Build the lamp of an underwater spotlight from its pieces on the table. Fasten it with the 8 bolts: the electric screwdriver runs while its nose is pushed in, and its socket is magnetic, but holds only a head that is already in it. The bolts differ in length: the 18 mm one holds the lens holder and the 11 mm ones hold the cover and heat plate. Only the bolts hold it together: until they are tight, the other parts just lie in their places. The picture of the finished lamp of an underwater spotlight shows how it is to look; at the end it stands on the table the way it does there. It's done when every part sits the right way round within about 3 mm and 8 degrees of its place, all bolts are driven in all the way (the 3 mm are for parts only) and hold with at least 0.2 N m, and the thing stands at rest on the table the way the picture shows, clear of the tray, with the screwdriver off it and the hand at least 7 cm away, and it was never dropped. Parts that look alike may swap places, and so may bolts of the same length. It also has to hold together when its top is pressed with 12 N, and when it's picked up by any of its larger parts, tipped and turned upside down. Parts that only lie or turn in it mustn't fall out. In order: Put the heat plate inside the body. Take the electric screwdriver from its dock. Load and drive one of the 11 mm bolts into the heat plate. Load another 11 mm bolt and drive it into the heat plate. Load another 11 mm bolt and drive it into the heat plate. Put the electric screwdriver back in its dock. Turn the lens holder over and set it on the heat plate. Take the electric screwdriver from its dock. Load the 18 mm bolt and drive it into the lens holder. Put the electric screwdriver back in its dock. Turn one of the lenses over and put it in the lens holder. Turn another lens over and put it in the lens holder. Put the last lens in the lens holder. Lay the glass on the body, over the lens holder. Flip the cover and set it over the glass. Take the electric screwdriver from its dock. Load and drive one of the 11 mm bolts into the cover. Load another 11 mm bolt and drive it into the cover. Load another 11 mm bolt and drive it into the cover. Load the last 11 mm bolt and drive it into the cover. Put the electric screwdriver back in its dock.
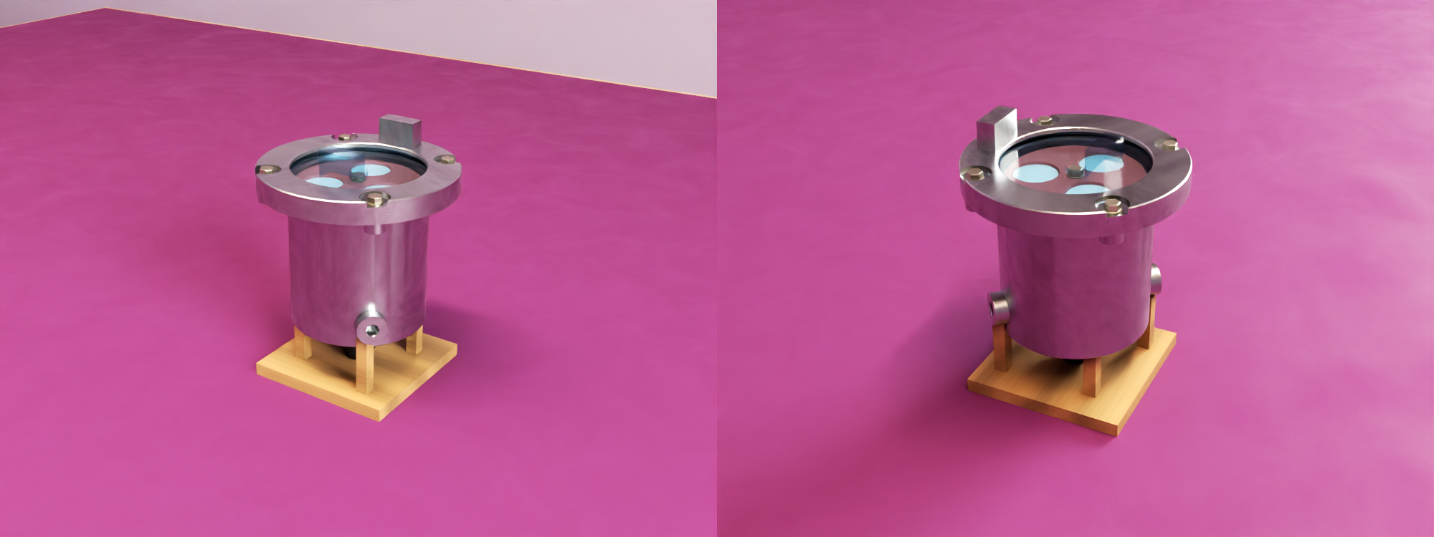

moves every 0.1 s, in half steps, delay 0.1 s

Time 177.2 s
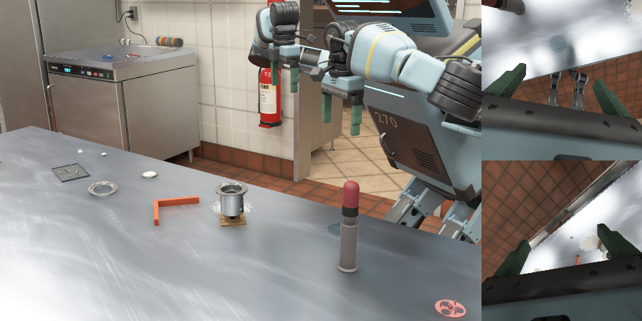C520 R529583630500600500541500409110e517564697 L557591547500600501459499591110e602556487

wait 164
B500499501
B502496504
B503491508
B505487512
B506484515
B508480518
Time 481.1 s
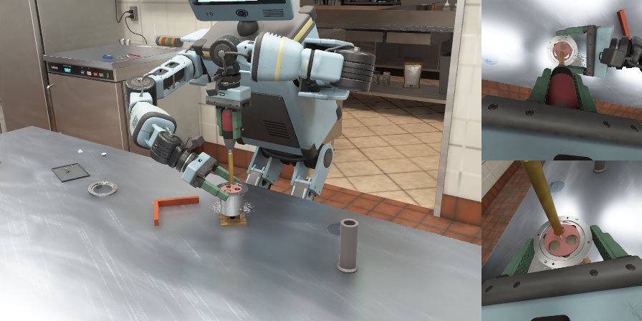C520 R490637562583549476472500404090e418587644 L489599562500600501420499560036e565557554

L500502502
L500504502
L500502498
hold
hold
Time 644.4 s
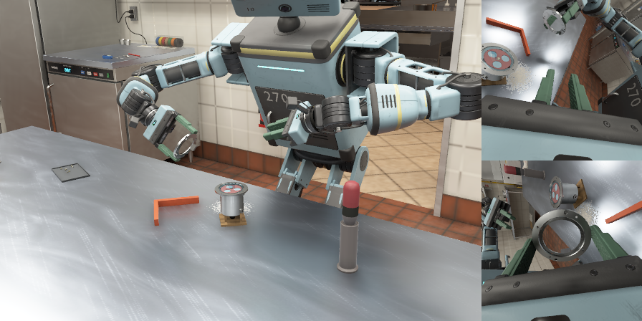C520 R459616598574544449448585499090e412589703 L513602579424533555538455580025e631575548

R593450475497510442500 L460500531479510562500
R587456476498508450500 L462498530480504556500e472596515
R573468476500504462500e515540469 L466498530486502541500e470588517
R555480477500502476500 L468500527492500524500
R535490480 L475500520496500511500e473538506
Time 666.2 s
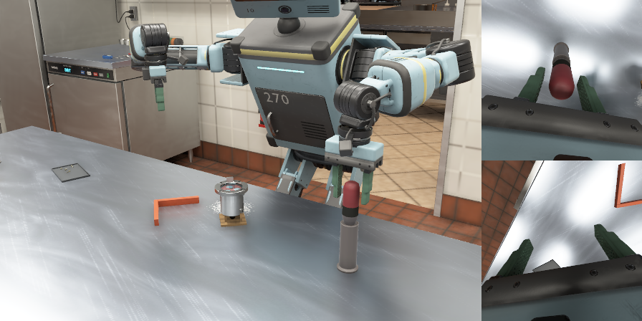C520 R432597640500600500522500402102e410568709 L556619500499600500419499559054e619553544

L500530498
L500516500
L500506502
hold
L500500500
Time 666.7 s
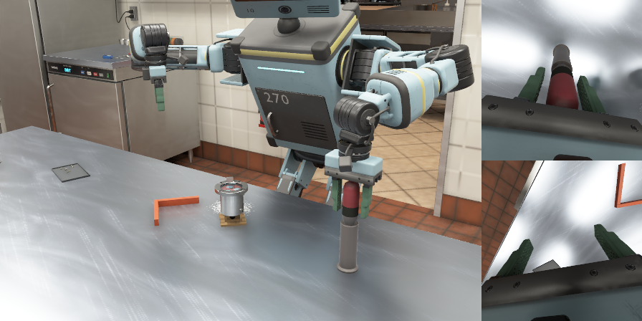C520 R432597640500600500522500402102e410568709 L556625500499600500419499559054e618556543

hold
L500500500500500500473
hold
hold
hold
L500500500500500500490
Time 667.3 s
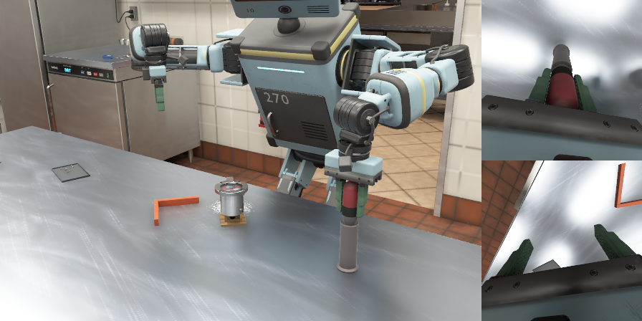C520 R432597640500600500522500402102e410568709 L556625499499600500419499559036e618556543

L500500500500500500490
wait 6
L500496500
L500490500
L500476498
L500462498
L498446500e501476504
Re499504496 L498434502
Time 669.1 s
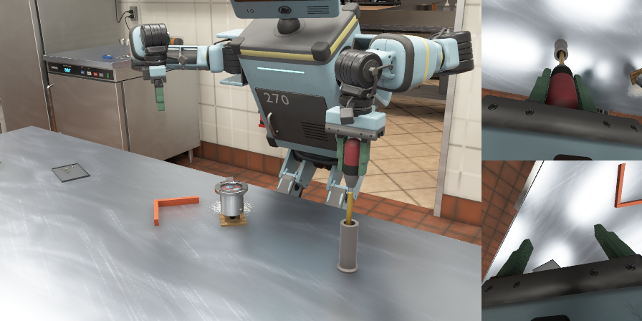C520 R432597640500600500522500402102e410568709 L556599499499600500419499559036e618548545

L500460502
L500478500
hold
hold
hold
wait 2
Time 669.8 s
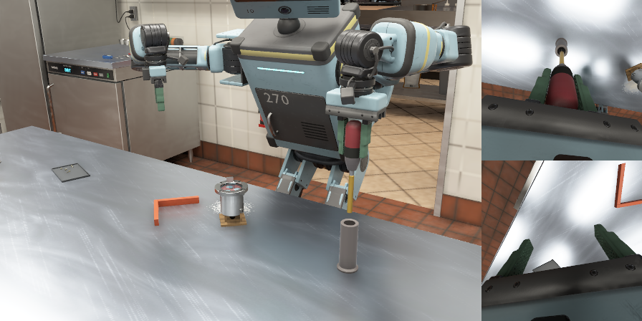C520 R432597640500600500522500402102e410568709 L556591500499600500420500559036e618545545

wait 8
B500498500
B501492500
B503485500
B504479500
B505474500
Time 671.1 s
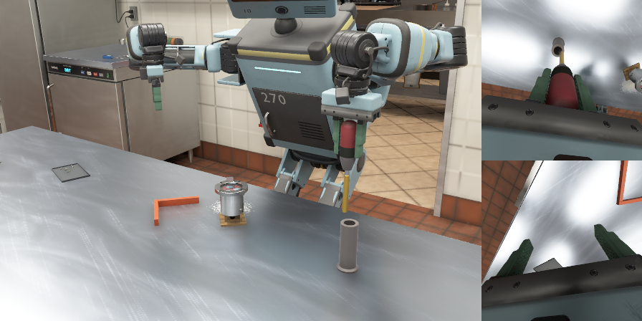C520 R429596642500600500522500402102e407568711 L552592502499600500420499559036e615545547

B506470500
B507467500
B506467500
B506467500
B506469500
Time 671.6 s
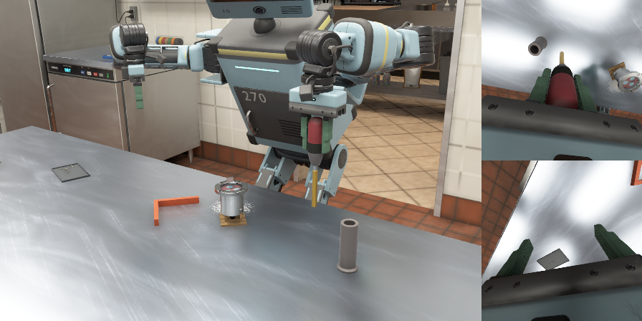C520 R412597650500600500522500402102e392568718 L536591510500600500420500559036e600545554

B505473500
B504478500
B503483500
L504498499 B502490500
Le501494504
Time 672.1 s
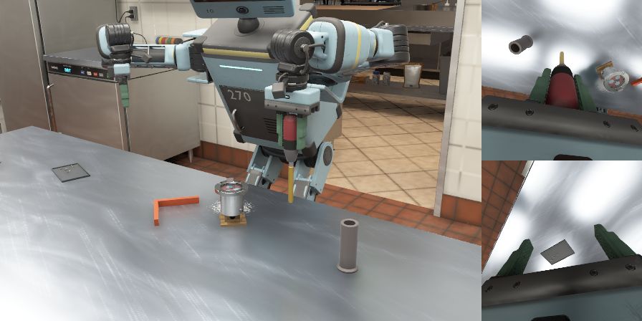C520 R401597656500600500522500402102e379568725 L524591516500600500420500559036e587545561

hold
hold
hold
hold
hold
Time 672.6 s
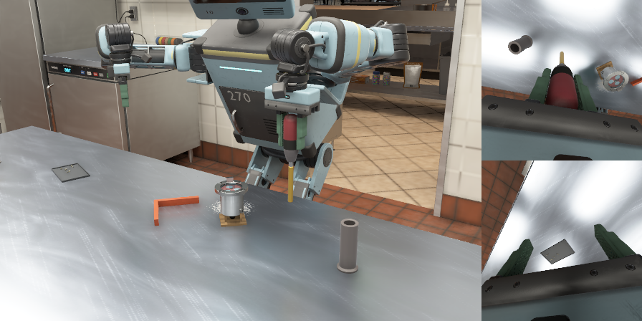C520 R401597656500600500522500402102e379568725 L525591515499600500420500559036e587544562

hold
hold
hold
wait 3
R492506501
R482514503500500500505
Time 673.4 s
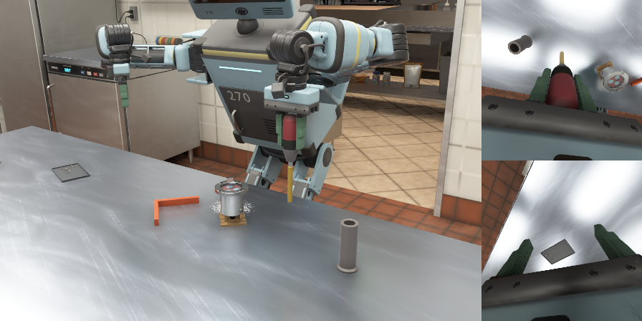C520 R401597656500600500522500402102e379568725 L525591515499600500420500559036e586544562

R464528506
R449542508500500500503
R435554510
R425560510
R425562510
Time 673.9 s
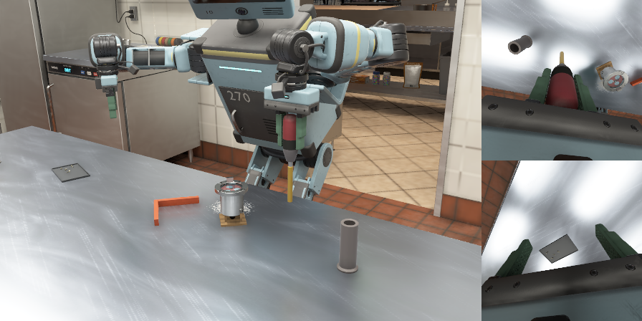C520 R388607658501600500522500402105e380572731 L525591516499600500420500559036e586544562

R426564508500500500503
R428560507
R429558509498500502504
R427558510
R427558510
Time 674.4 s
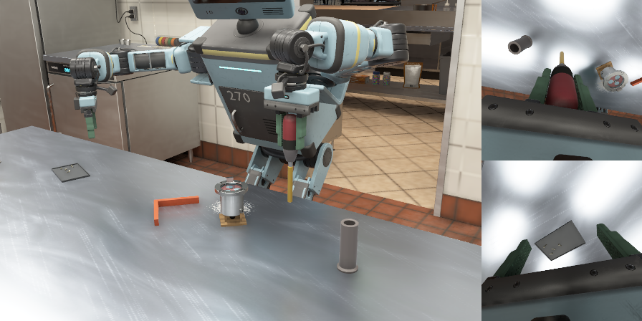C520 R368624660501600500522500402109e381576736 L525591515499600500420500559036e586544562

R433556509
R440550507
R458536505
R474520504
R488510502
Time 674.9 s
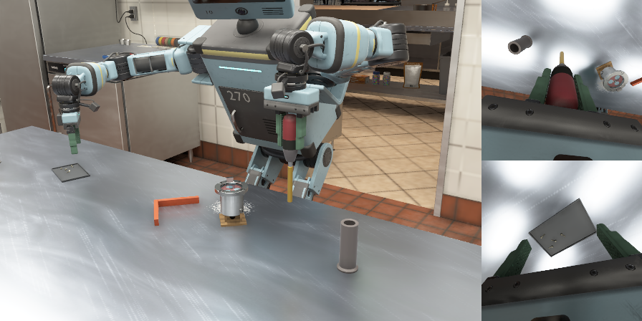C520 R352637662501600500522500402109e381580734 L525591515499600500420500559036e586544562

hold
hold
hold
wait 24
R500498500
R500490500e498490498
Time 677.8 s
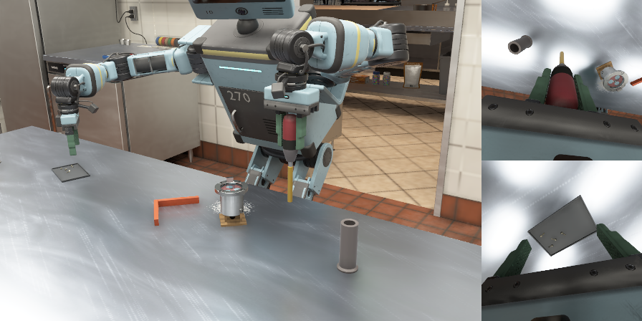C520 R351638662500600500522500402109e381580734 L525591515499600500420500559036e586544562

R500482500500502500500
R496472503500508500500
R495470505500518500483
R491486507500542500500
R485504508500566500466
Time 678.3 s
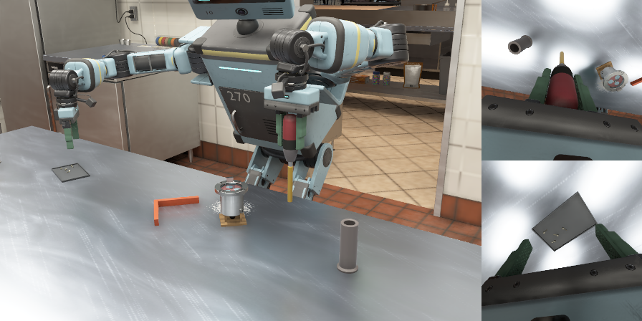C520 R350632663500600500511500401098e381578734 L525591515499600500420500559036e586544562

R480522511500584500500
R478534514500594500473
R480540515500600500500
R480540513500602500473
R480538511500600500500
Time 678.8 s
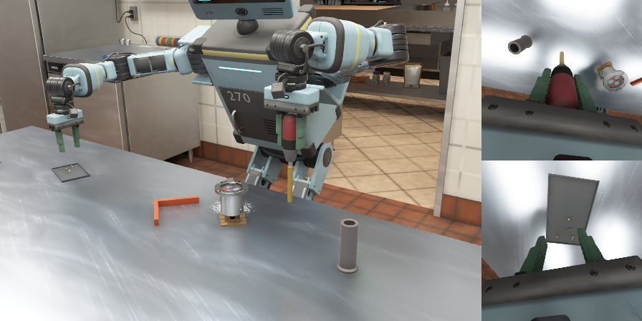C520 R345640666500600500433500426044e381580735 L525591515499600500420500559036e586544562

R480538511500598500477e499504496
R481540511500590500500
R483540511500576500494
R489540508500552500500
R493536505500530502500
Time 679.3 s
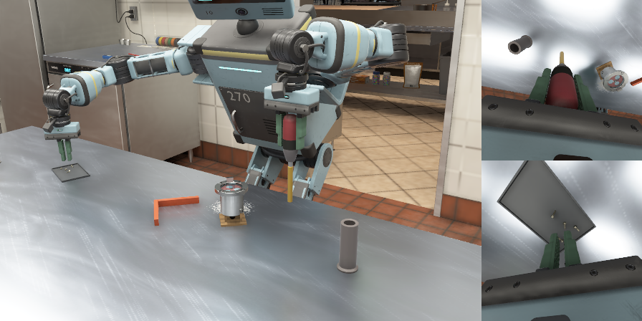C520 R340651669501600500400501499010e381583733 L525591515499600500420500559036e586544562

R496528503500512502500
R500516500
hold
R500502500
hold
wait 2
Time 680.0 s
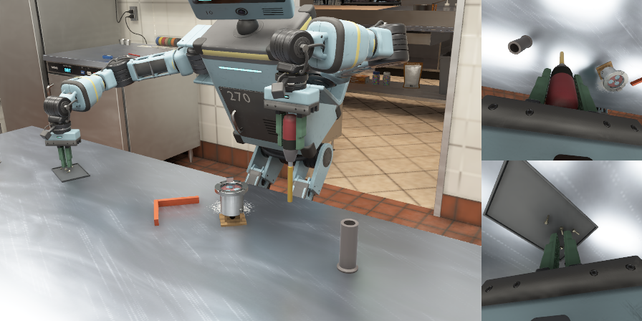C520 R340656669500600500400500507010e381585732 L525591515499600500420500559036e586544562

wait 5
R500502502500504500500
R500506500500508500500
R500508500500510500500
R500510500500508500500
R500510502500506500500
R500508500
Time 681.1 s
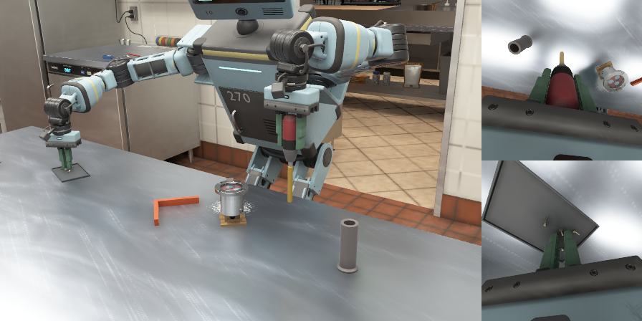C520 R340658669500600500401500513010e381585732 L525591515499600500420500559036e586544562

R500504500
hold
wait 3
R500502500500500500503
R500502500500500500503
R500502500500500500495
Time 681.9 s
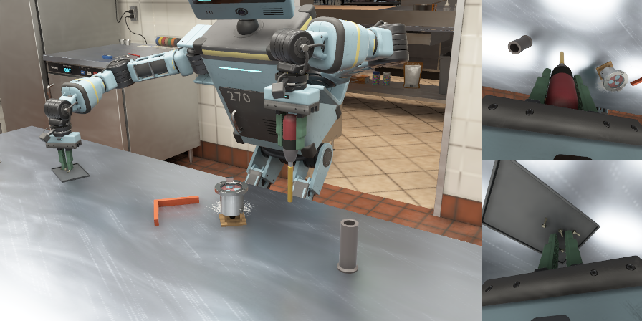C520 R340658670500600500401500515013e381586732 L525591516499600500420500559036e586544562

hold
hold
hold
R500502500500500500495
hold
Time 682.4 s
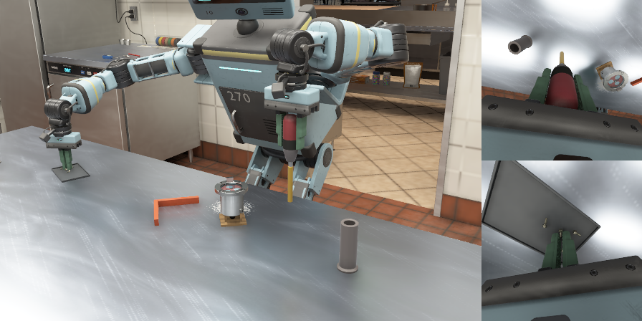C520 R340658669500600500401500515003e381586732 L525591516499600500420500559036e586544562

hold
hold
hold
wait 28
R500498500 L495498505
R500492500 L486496514
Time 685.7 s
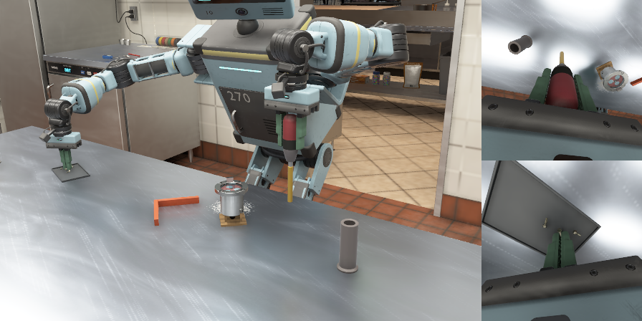C520 R340658669500600500401500515002e381586732 L525591516499600500420500559036e586544562

R502480498498498498500 L470492529
R506466497 L453486548
R519460489493494495500 L439484562e476478500
R539462476488490488500 L430484572
R559466460481484483500 L425486577
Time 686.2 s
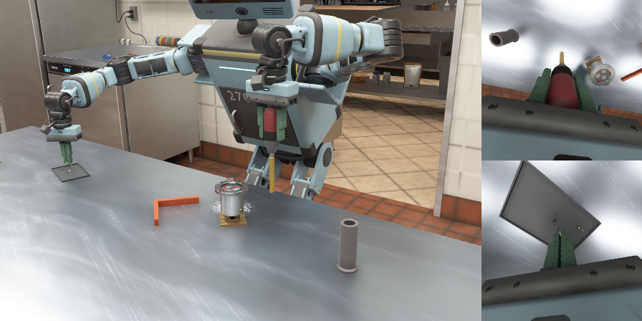C520 R343651667503600496401503511002e381583734 L513589527500600500420500559036e583542561

R575472448475478480500 L425488577e453476499
R584474442470476478500 L425486575
R588472442468476477500 L427484574e444472505
R588470444466478477500 L427484576
R589472446464478479500 L429482576
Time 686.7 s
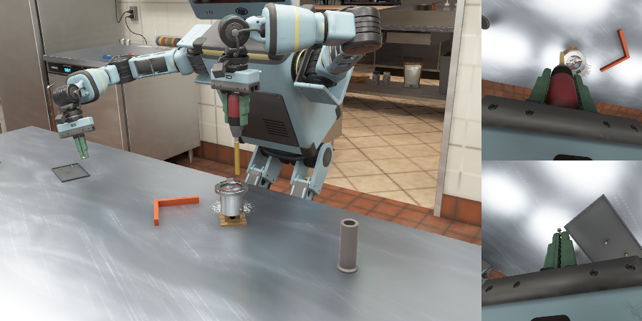C520 R364643653525593474403522487002e382583737 L492585548500600500420500559036e570535562

R589470446463478482500 L425482577e433472513
R591472445461478482500 L422486573
R591472445461480484500 L422484573e424476520
R588472444461482484500 L424486573
R586470442459482484500e501516492 L426482572e426478530
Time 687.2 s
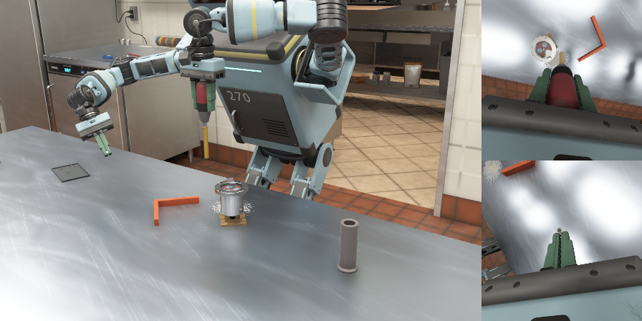C520 R389635638546574451413528460002e383585739 L471581569500600500419500559036e551528565

R586470442457484486500 L428480572
R585468446458486488500 L428478572
R587468448458486488500 L429482574502500500500e424486542
R587466448456488489500 L429484574
R589466446456490489500 L427484574
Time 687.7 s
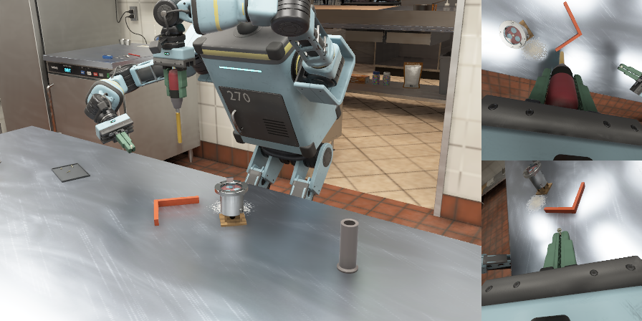C520 R413626622562545436423517438002e384592735 L451577589500600501419500559036e530523575

R581470447460492490500 L430488572e430498554
R571474450465496493500 L439494564
R558480458473498494500 L455504550
R545486467483498497500 L472518531
R530492475 L488522512
